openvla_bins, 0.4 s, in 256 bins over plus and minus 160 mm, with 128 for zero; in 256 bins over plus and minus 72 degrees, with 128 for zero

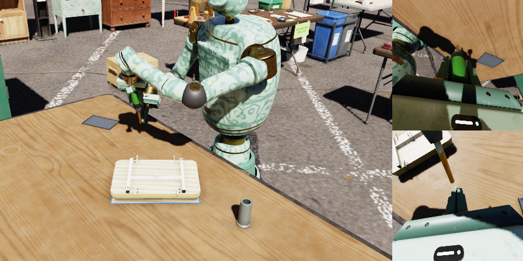R -237 -46 1688, -20 92 -34, -97 -14 18, 2. L -242 -122 1556, 3 65 76, -98 -11 14, 33. Base. Camera 849, 6 -88 -47

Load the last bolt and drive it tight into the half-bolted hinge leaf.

135 139 121 128 128 128 0 128 128 128 128 128 128 54 128 128 128
